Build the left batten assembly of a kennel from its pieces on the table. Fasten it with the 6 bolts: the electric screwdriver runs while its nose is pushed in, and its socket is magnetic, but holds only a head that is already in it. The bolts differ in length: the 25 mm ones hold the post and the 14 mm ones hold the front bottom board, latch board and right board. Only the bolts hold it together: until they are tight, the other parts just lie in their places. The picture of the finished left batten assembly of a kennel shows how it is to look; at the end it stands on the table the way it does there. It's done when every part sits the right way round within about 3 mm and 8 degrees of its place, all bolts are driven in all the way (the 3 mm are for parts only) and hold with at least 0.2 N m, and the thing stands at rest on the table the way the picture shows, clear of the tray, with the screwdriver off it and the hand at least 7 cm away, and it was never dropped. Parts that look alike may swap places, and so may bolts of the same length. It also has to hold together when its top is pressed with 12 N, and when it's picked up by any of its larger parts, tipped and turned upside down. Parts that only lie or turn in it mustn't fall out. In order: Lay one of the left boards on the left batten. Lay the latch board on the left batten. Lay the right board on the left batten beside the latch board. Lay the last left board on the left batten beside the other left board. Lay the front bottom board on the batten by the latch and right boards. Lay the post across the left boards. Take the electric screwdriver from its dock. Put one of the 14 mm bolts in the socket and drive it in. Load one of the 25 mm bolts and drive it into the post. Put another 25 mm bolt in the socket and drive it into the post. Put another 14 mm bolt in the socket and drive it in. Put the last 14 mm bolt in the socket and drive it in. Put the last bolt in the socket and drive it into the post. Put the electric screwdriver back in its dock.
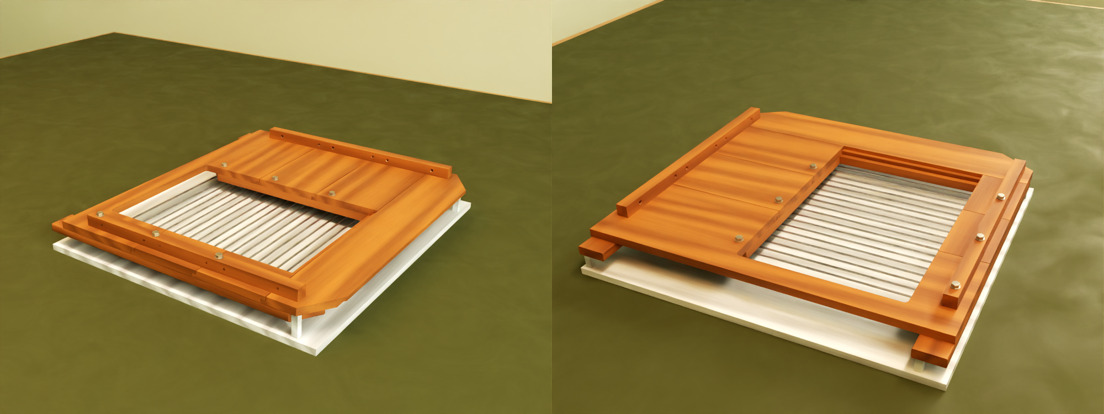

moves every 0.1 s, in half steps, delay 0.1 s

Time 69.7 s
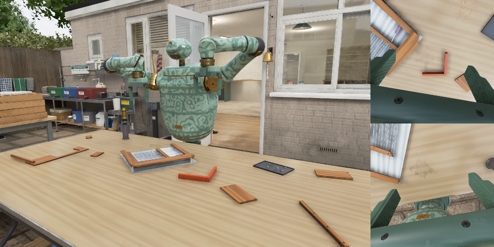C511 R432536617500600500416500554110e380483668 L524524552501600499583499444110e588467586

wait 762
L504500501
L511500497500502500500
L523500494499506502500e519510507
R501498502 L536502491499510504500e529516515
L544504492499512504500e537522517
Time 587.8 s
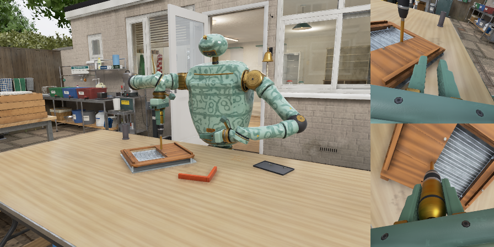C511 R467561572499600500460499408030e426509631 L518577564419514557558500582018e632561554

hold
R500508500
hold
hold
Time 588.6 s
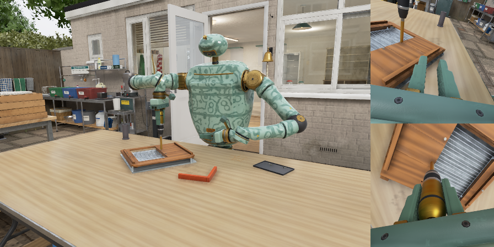C511 R467561572499600500460500408030e426509631 L518577564419514557558500582018e632560554

hold
hold
hold
R500508500
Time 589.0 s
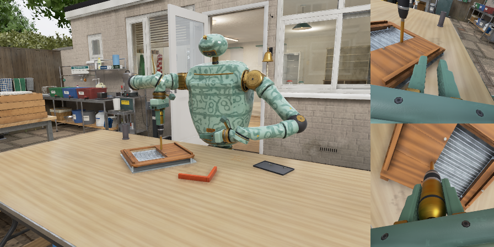C511 R467561572499600500460499408030e426510631 L518577564419514557558500582018e632560554

hold
hold
R499508502
hold
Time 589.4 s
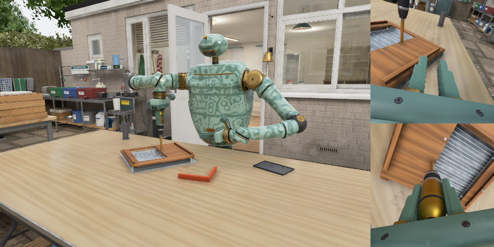C511 R467562572499600500460500408030e426510631 L518577564419514557558500582018e632560554

hold
hold
hold
R500508500
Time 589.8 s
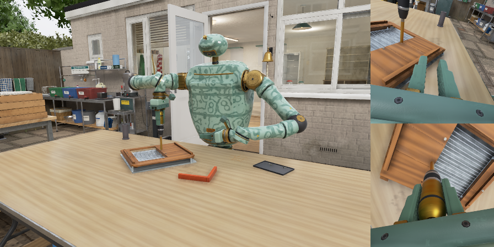C511 R467562572499600500460499408030e426510631 L518577564419514557558500582018e632560554

hold
hold
R499508502
hold
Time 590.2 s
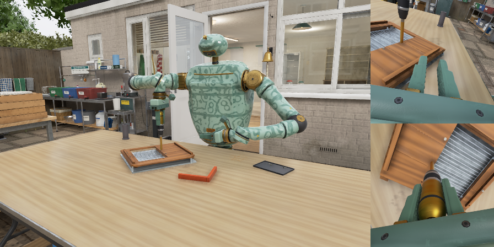C511 R467562572499600500460500408030e426510631 L518577564419514557558500582018e632560554

hold
hold
R500508500
hold
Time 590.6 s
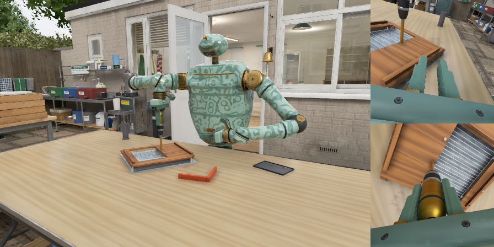C511 R467562572499600500460500408030e426510631 L518577564419514557558500582018e632560554

hold
R499508502
hold
hold
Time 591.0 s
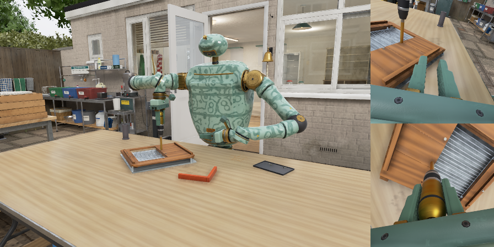C511 R467562572499600500460499408030e426510631 L518577564419514557558500582018e632560554

hold
R500508500
hold
hold
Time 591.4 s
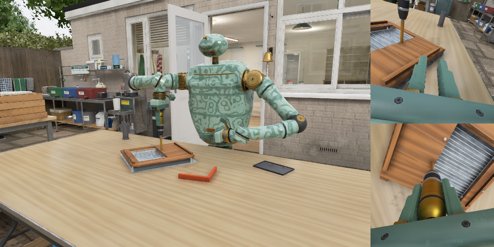C511 R467562572499600500460500408030e426510631 L518577564419514557558500582018e632560554

R499508502
hold
hold
hold
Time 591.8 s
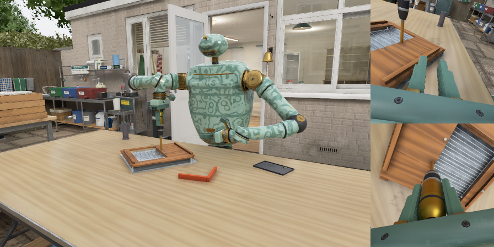C511 R467562572499600500460499408030e426510631 L518577564419514557558500582018e632560554

hold
hold
hold
hold
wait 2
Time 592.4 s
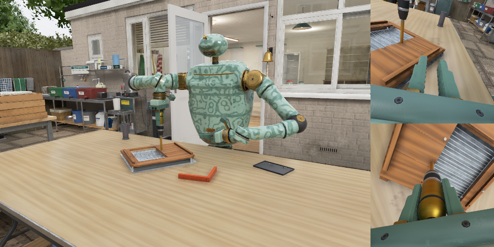C511 R467562572499600500460499408030e426510631 L518577564419514557558500582018e632560554

hold
hold
hold
hold
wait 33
